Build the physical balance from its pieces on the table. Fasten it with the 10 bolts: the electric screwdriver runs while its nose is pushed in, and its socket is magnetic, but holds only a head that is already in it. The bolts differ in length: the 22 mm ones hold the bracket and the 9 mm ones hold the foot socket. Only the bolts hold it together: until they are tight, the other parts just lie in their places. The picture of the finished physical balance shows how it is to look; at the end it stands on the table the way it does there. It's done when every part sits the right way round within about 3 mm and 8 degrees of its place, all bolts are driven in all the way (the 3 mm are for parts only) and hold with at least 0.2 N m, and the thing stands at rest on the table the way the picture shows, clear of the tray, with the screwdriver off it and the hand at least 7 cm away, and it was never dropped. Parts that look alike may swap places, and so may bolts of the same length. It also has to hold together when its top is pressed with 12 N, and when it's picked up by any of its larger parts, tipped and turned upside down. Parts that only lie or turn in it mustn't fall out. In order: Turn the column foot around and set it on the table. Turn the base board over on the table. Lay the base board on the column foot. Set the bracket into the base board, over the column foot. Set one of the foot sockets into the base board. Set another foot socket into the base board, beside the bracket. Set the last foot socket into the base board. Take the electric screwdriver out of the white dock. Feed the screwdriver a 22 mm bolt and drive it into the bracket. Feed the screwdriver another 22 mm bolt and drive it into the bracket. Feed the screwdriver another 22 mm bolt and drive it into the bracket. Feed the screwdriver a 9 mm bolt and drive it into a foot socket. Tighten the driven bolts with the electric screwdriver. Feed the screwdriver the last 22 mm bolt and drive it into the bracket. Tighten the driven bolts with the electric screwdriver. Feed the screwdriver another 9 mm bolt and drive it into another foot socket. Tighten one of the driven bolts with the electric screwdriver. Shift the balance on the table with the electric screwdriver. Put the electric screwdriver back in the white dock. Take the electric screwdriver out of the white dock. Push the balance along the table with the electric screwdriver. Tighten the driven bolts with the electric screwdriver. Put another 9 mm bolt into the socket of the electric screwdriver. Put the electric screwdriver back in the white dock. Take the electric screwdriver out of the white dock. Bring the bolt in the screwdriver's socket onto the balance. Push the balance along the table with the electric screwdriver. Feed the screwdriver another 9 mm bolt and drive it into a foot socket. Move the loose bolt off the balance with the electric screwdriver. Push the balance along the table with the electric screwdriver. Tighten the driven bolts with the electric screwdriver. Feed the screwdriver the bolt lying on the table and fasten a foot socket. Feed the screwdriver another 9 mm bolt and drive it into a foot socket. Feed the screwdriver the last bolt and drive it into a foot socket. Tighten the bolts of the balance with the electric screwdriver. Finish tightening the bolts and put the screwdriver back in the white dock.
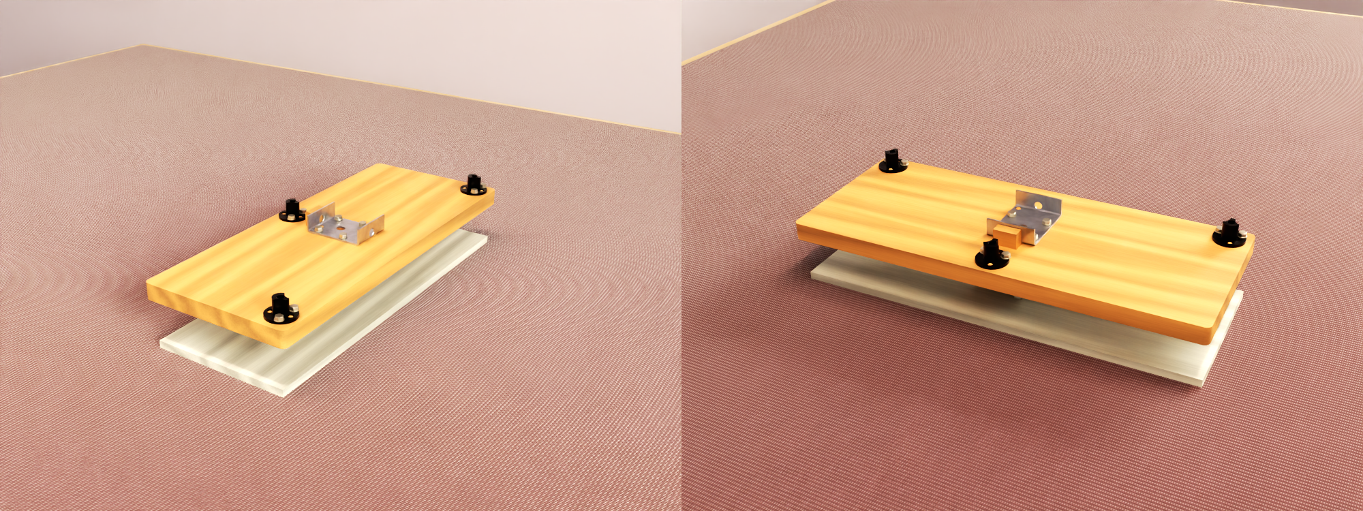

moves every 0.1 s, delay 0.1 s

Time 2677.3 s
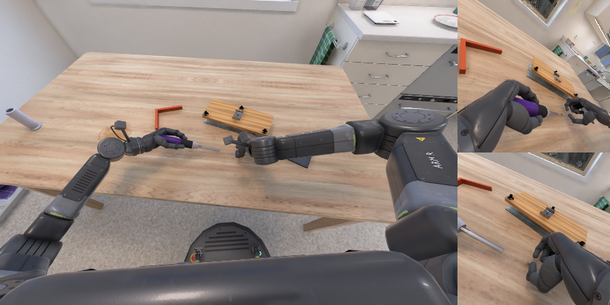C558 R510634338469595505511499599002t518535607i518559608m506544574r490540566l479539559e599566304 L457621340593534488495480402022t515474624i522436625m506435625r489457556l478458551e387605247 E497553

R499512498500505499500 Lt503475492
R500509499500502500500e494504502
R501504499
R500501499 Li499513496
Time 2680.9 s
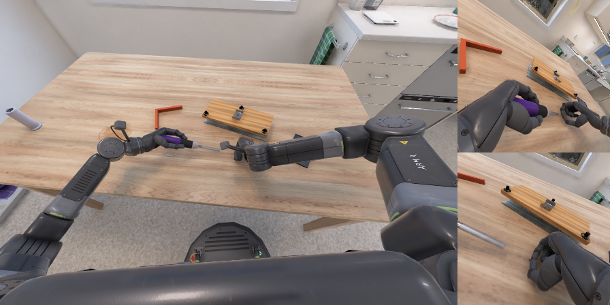C558 R510640338469595507517499598000t518539606i519552608m506544574r490540566l479539559e595571306 L457621340593534488495481402022t515474624i523436625m507435625r490457556l478458551e387605247 E497553

R501494500m500500497
R500490499t500502499m500500497r500500497l501500497
R501489499t500503499m500500497r500500497
R501490499m500500497l501501498
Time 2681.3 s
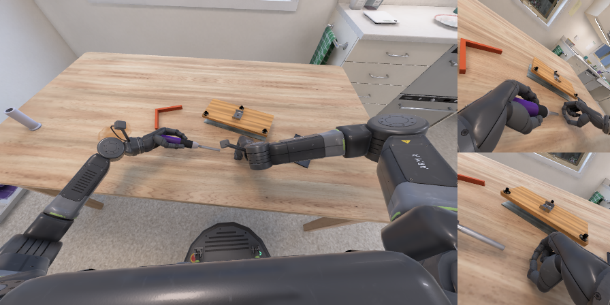C558 R510638338469595506517499598000t518538606i519551607m506544571r490540563l479539557e596570305 L457621340593534488495480402022t515474624i523436625m507435625r490457556l478458551e387605246 E497553

R501492499m500500497r500501498l500500498
Rm500500497r500501498l500501498
hold
Rr500501499
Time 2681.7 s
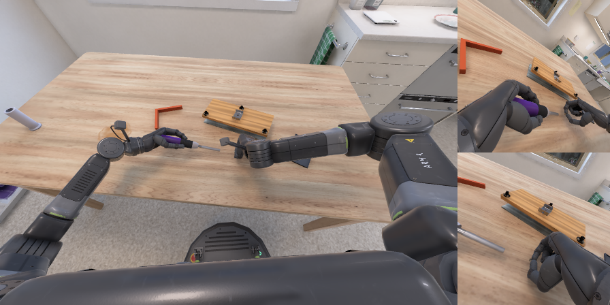C558 R510636338469595506517499598000t518538606i519551608m507544566r490541560l479541554e596569305 L457621340593534488495480402022t515474624i523436625m507435625r490457556l478458551e387605247 E497553

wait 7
Ri501497499
hold
hold
hold
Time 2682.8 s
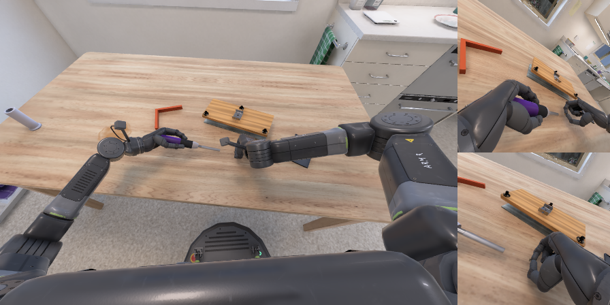C558 R510636338469595506517499598000t518538606i520551608m507544566r490542559l479541554e596569305 L457621340593534488495480402022t515474624i523436625m507435625r490457556l478458551e387605247 E497553

hold
hold
hold
hold
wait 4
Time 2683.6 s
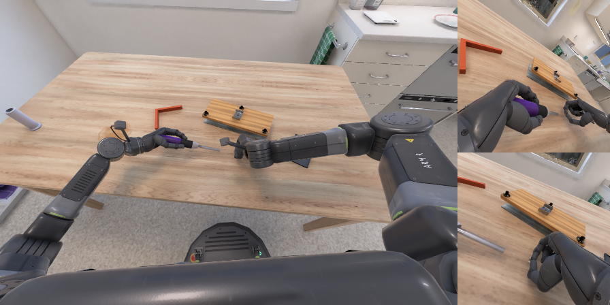C558 R510636338469595506517499598000t517538606i520551608m507544566r490542559l479541554e596569305 L457621340593534488495480402022t515474624i523436625m507435625r490457556l478458551e387605247 E497553

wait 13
Rt501503498
hold
hold
hold
hold
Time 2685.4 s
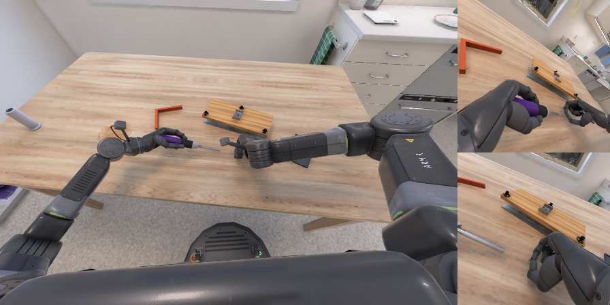C558 R510636338469595506517499598000t518538606i520551608m507544566r490542559l479541554e596569305 L457621340593534488495480402022t515474624i523436625m507435625r490457556l478458551e387605247 E497553

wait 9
Lt503476492
hold
hold
hold
R501500499500499501500 L502499499
R501502500501497502500 L505500499
R502504500501495502500 L508501498
R502505500501494503500 L511501499
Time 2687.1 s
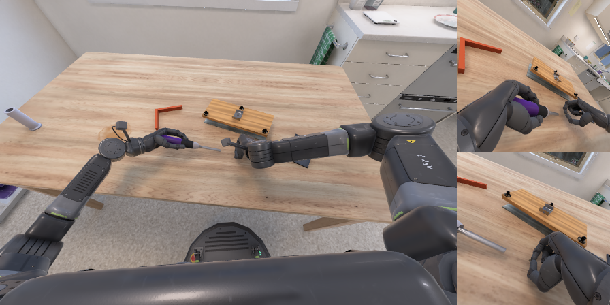C558 R510637338468594506515499599000t518538606i520551608m507544566r490542559l479541554e597569305 L458621340593534488495480402022t515474624i523436625m507436625r490457556l478458551e387605247 E497553

R502506500500494503500 L514503500
R502505500501494503500 L517505500
R502504499501495503500 L518505499
R501502499501496503500 L518504499501499500500
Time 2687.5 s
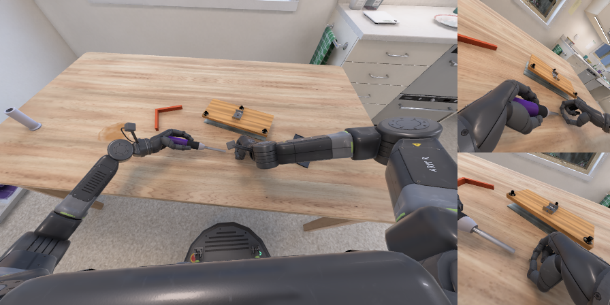C558 R510639338464593504507498600000t518538606i520551608m507544566r490542559l479541554e600570303 L463623340593534488495480402022t515474624i523436625m507436625r490457556l478458551e389607248 E497553

R501501499 L515503499
L511502498
L508501498
L505500499500500501500
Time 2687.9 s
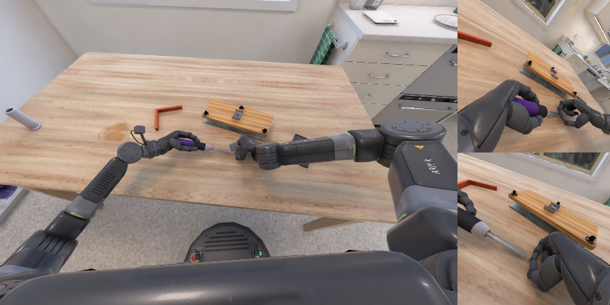C558 R510640338462592504504498600000t518538606i520551608m507544566r490542559l479541554e602571301 L469625340593534489496481402022t515474624i523436625m507436625r490457556l478458551e392609249 E497553

L502499499
R500498499
Re498496503
hold
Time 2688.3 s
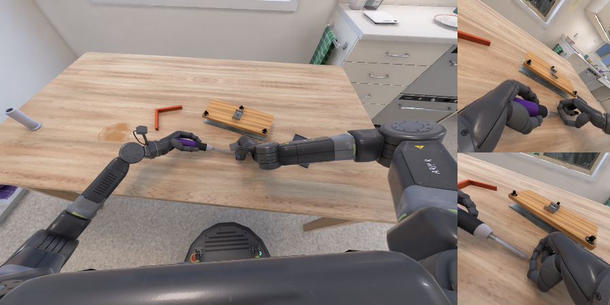C558 R510640338462592504504498600000t518538606i520551608m507544566r490542559l479541554e602571301 L470625340593535489496481402022t515474624i523436625m507436625r490457556l478458551e392609249 E497553

hold
hold
R501498499
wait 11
L501499499
R500500500499500500500
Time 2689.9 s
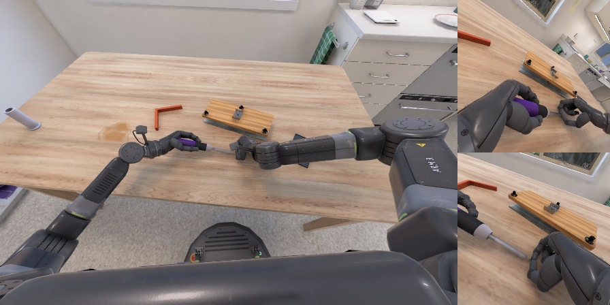C558 R510639338462592504504498600000t518538606i520551608m507544566r490542559l479541554e602569302 L470625340593535489496481402022t515474624i523436625m507436625r490457556l478458551e392609249 E497553

L502500499
R500500500 L502501498500500499500
R500500499500499499500 L501502498
L500502499
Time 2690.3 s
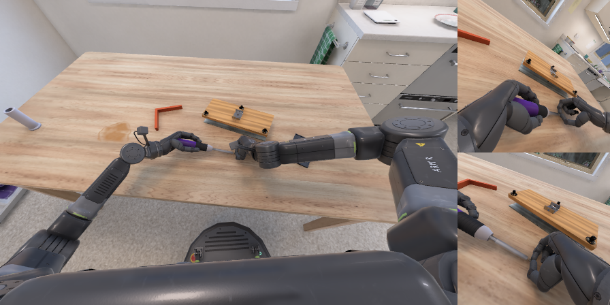C558 R510640338462592503504499600000t518538606i520551608m507544566r490542559l479541554e601569302 L470626339593534489496481402022t515474624i523436625m507436625r490457556l478458551e392609249 E497553

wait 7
Lt502475492
hold
hold
hold
Li499512496
hold
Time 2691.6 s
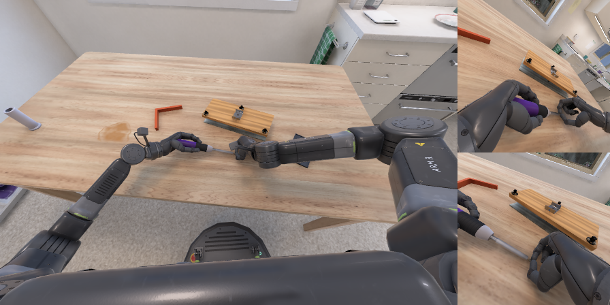C558 R510640338463593502503499600000t518538606i520551608m507544566r490542559l479541554e601569302 L470627339593534489495481402022t515474624i523436625m507436625r490457556l478458551e393610248 E497553

Li498512496
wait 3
Rt501504498
R498499499r500500499l500500499
R496499500i500497498
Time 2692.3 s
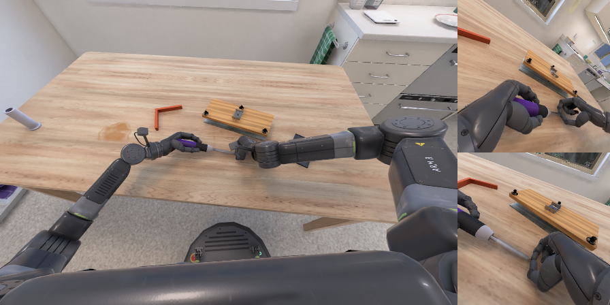C558 R510640338463593502503499600000t518538606i520551608m507544566r490542559l479541554e601569302 L470627339593534489496481402022t515474624i523436625m507436625r490457556l478458551e393610248 E497553

R496499500
hold
R499499499m500500499
hold
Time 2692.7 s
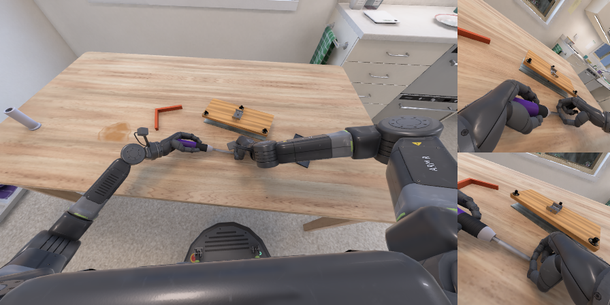C558 R509640338463593502503499600000t518538606i519551608m507544566r490541558l479541553e600569303 L470627339593534489496481402022t515474624i523436625m507436625r490457556l478458551e393610248 E497553

R500498499
R500497499
R500497499
R500497499
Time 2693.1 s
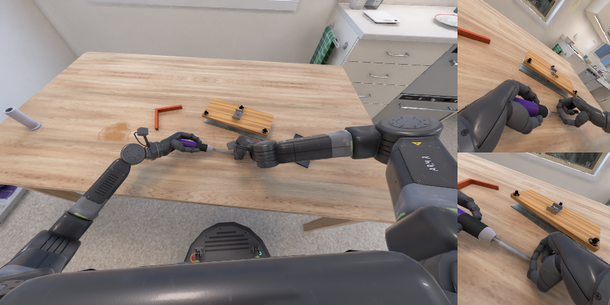C558 R509639338463593502503499600000t518538606i519551608m507544565r490541558l479541553e600569303 L470627339593534489496481402022t515474624i523436625m507436625r490457556l478458551e393610248 E497553

R499499499
hold
hold
R500500499
R500501499 Lt501476492
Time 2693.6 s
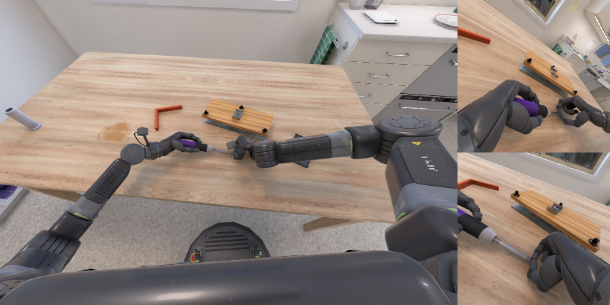C558 R508639338463593502503499600000t518538606i519551608m507544565r490541558l479541553e600569303 L470627339593534489496481402022t515474624i523436625m507436625r490457556l478458551e393610248 E497553

hold
hold
R500499499
hold
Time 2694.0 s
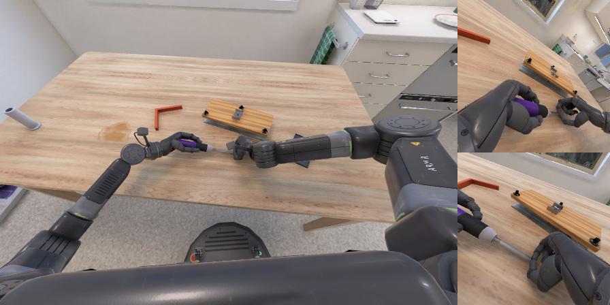C558 R508640338463593502503499600000t518538606i519551608m507544565r490541558l479541553e599570303 L470627339593534489496481402022t515474624i523437625m507436625r490457556l478458551e393610248 E497553

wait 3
L501499499496499501500
L501499499492498501500
L501499499488496501500
R500498499 L501499499485495501500
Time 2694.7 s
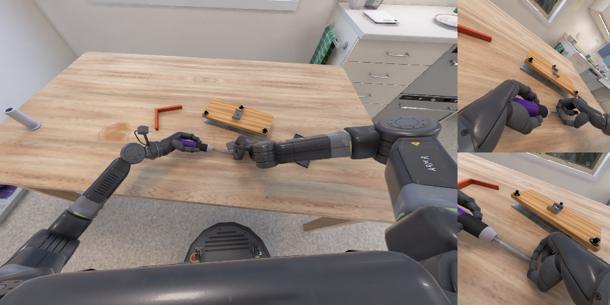C558 R508640338463593502503499600000t518538606i519551608m507544565r490541558l479541553e599570303 L470627339594533489497474403022t515474624i523436625m507436625r490457556l478458551e392608250 E497553

L501499500483495502500t502476492
R499498499 L501499500482495502500
L500499500482494501500
R499499499 L500500499483494501500
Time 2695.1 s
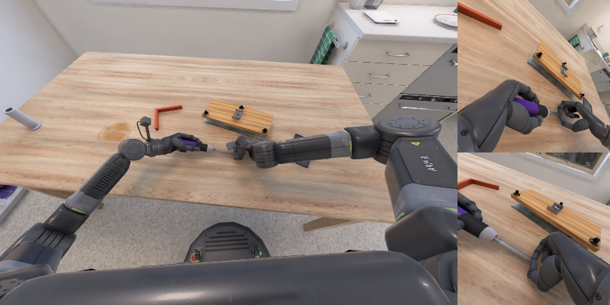C558 R508640338463593502503499600000t518539606i519551608m507544565r490541558l479541553e599570303 L470627339594532488504455411022t515474624i523437625m507436625r490457556l478458551e391606253 E497553

R500499499 L500500498483495502500
L501499499482495502500
R500498499 L501499499483495502500
R501497500 L501499499483495501500
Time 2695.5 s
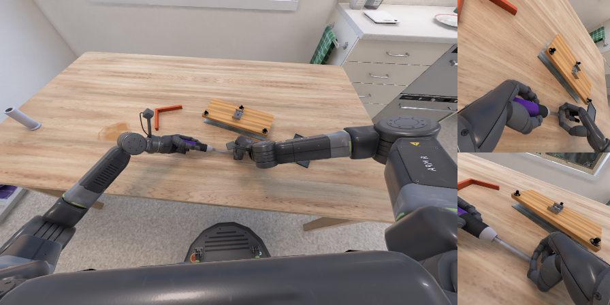C558 R508640338463593502503499600000t518539606i519551608m507544565r490541558l479541553e599570303 L470627339595530488511434425022t515474624i523437625m507436625r490457556l478458551e390604257 E497553

L501500499482495501500
R500498499 L501499499482494501500
R500500499 L501499499483495502500
L501500499483495502500
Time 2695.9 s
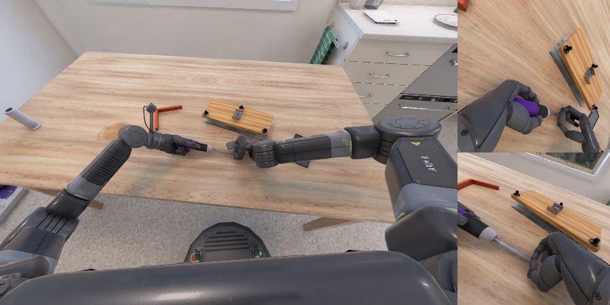C558 R508640338463593502503499600000t518539606i519551608m507544565r490541558l479541553e599570303 L470627339596527488516418445022t515474624i523437625m507436625r490457556l478458551e391603261 E497553

L501499499483495502500
R500499499 L501500499482495501500
R499498499 L500500499482495501500
Rt501503499 L500499499483495502500
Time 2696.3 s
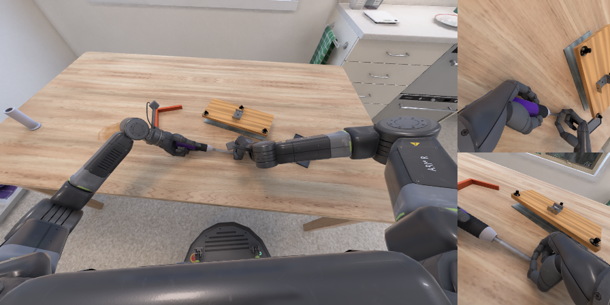C558 R508640338463593502503499600000t518539606i519551608m507544565r490541558l479541553e599570303 L470627339596525489521407471022t515474624i523437625m507436625r490457556l478458551e394601267 E497553

L500499499483495502500
R500497499 L501499499484495502500
L501499499489497501500
L501498499497499501500t502475492m499510496
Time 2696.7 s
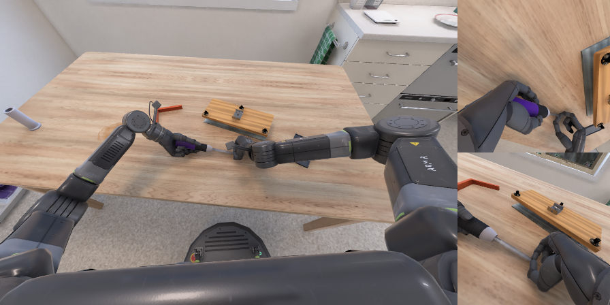C558 R508640338463593502503499600000t518539606i519551608m507544565r490541558l479541553e599570303 L470627339597524490523403493022t515474624i523437625m507436625r490457556l478458551e395600271 E497553

R500499499 L501499499506502501500
L501499499514505501500
L501499499517506500500
R500499500 L501499499518506500500
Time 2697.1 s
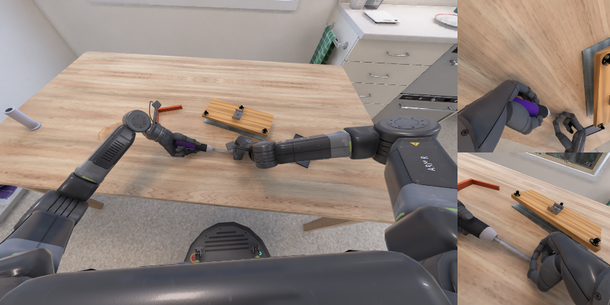C558 R508640338463593502503499600000t518539606i519551608m507544565r490541558l479541553e599570303 L470627339596524489523403488022t515474624i523437625m506436625r490457556l478458551e395601270 E497553

L501499499518505500500
R499499500 L501498499518506501500e493500489
L501498499518506501500t501475492
L501498500518506500500
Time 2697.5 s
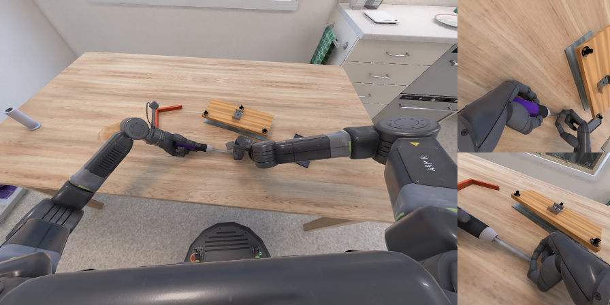C558 R508640338463593502503499600000t518538606i519551608m507544565r490541558l479541553e599570303 L470627339596526488520409463022t515474624i523437625m506436625r490457556l478458551e393602265 E497553

L502499499518505500500
R500498500 L502498499518505500500
L502498499518506500500
L502498499518506500500
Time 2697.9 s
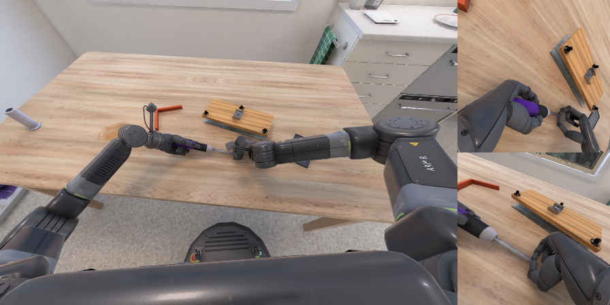C558 R508640338463593502503499600000t518538607i519551608m507544565r490541558l479541553e599570303 L470627339595528488515423438022t515474624i523437625m506436625r490457556l478458551e391603259 E497553

R500499499 L502498499518506500500
L502499499518506500500
L502499499518506500500
R499499499t501504498 L502499498518505500500
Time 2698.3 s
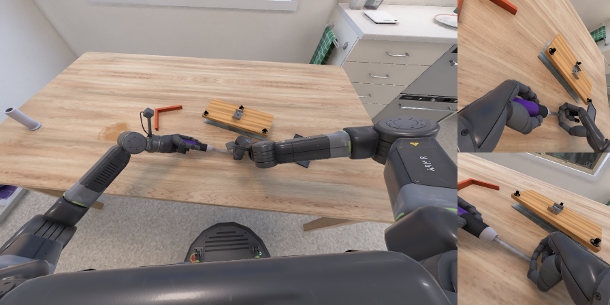C558 R508640338463593502503499600000t518538607i519551608m507544565r490541558l479541553e599570303 L470627340594531487508441420022t515474624i523437625m506436625r490457556l478458551e391605255 E497553

L502499498518505500500
L502499499518506500500
L502499499518506500500
L502499499517505500500
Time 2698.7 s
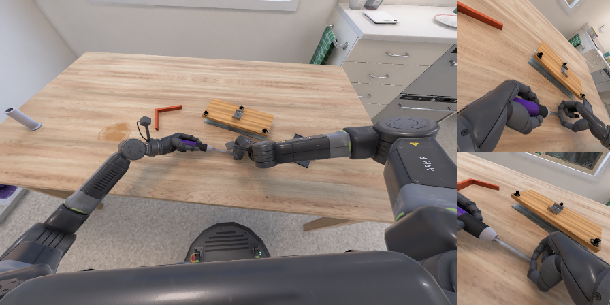C558 R508640339463593502503499600000t518538607i519551608m507544565r490541558l479541553e599570303 L470627340594533488502460409022t515474624i523437625m506436625r490457556l478458551e391607252 E497553

L502499499515505500500
Rt501504497 L502499499511504500500
L502499499507502500500
hold
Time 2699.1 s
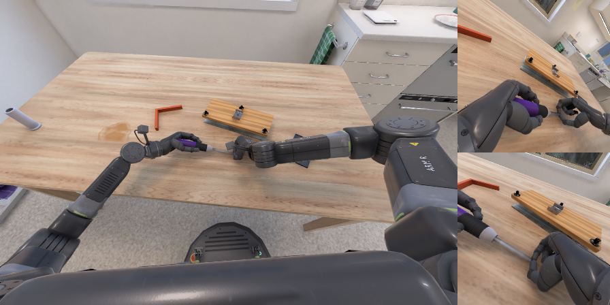C558 R508640339463593502503499600000t518538607i519551608m507544565r490541558l479541553e599570303 L470627340593534488495480402022t515474624i523437625m506436625r490457556l478458551e393610249 E497553

R500499498
hold
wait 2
Ri500497499
hold
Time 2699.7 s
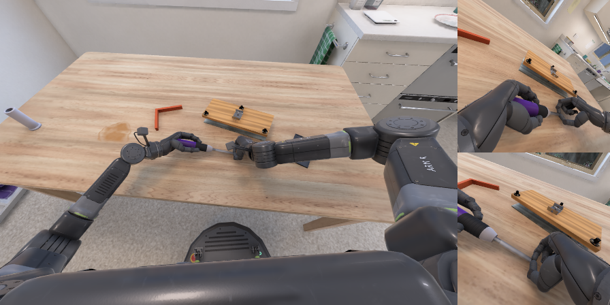C558 R508640338463593502503499600000t518538606i519551608m507544565r490541558l479541553e599570303 L470627340593534489495481402022t515474624i523437625m506436625r490457556l478458551e393610249 E497553

hold
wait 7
R500499499t500503499i500498499m500500501 Lt501475492
R501499499r500500501l500500501
R504499499m500500502
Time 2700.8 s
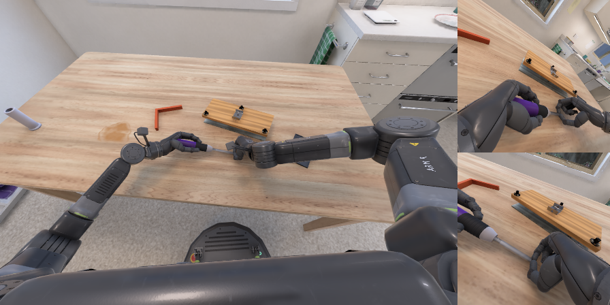C558 R508640338463593502503499600000t517538606i519551608m507544566r490541558l479541553e599570303 L470627340593534489495481402022t515474624i523437625m506436625r490457556l478458551e393610249 E497553

R506499499t500502499m500500503r500500502l500499502
R509499499i500498499r500500502
R511499499i500499499m500500502l501499502
R510499499i500498498m500500502r500500502
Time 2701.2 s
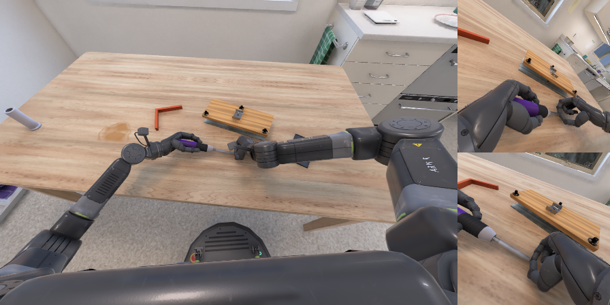C558 R510640338463593502503499600000t517539606i519551608m507544568r490541561l478540555e602570301 L471627340593534489495481402022t515474624i523437625m506436625r490457556l478458551e393610249 E497553

R507499499t500501500i500499499
R504499499l500500501
Rr500499501
R501499499m500500501
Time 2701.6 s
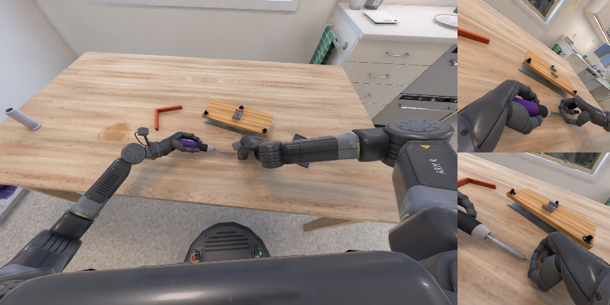C558 R513640338463593502503499600000t517539606i519551608m507543570r490541563l479539557e603569300 L470627340593534489495481402022t515474624i523437625m506436625r490457556l478458551e393610249 E497553

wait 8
Lt500476492
hold
hold
hold
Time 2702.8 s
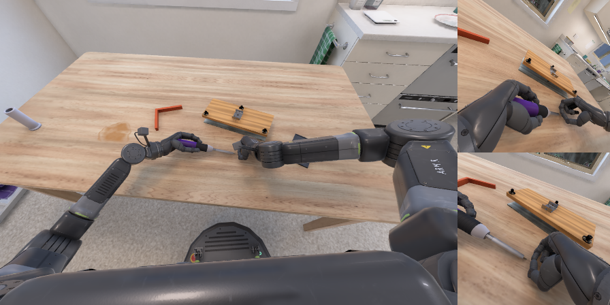C558 R513640338463593502503499600000t517539606i519551608m507543571r490540563l479539557e603569300 L470627340593534489495481402022t515474624i523437625m506436625r489457556l478458551e393610249 E497553

hold
hold
hold
hold
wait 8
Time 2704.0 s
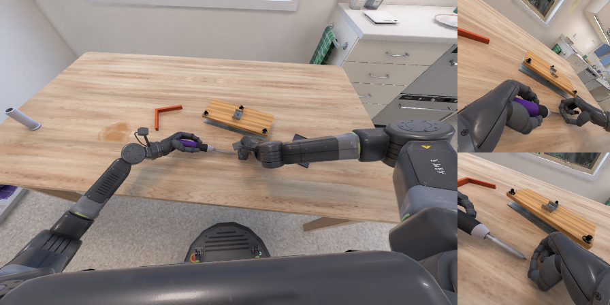C558 R513640338463593502503499600000t517539606i519551608m507543571r490540563l479539557e603569300 L470627340593534489495481402022t515474624i523437625m506436625r489457556l478458551e393610249 E497553

hold
hold
hold
hold
Lt501475492
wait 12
L500498499
R501497499 L500496499
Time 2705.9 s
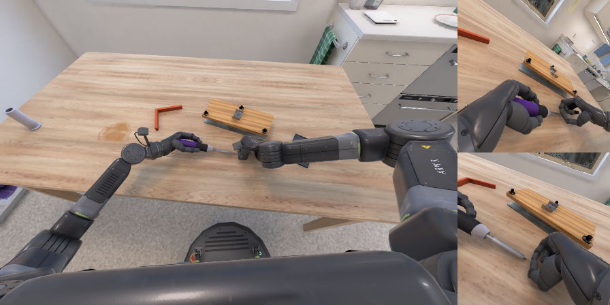C558 R513640338463593502503499600000t517539606i519551608m507543571r490540563l479539557e603569300 L470627340593534489495481402022t515474624i523437625m506436625r489457556l478458551e393610249 E497553

R502494499t501500500i500500499m499500501l500500501e501493501 L500492499500500502500
R503489499t500501500i500501500m499500502r500500502l500500502 L500486500500500503500
R503483499t500496500i499507500 L500477501500500506500
R504477499t500500501i500503500m500500502r500500502l500500502 L499468501500501509500
